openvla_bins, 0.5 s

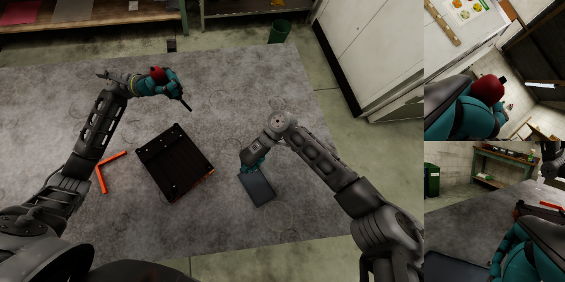R 146 114 678, 6 66 75, -92 33 -22, 0, tips 18 40 106, 19 53 108, 7 45 63, -10 43 56. L -89 -106 435, 57 70 -43, -76 65 5, 0, tips 35 -64 103, 20 -38 68, 5 -37 67, -9 -34 61. Base. Camera 737, 0 -36 -93

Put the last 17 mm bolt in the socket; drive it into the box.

129 119 124 94 159 185 0 128 128 128 128 128 128 128 128 128 128 128 128 128 128 128 128 128 128 0 128 128 128 128 128 128 128 128 128 128 128 128 128 128 128
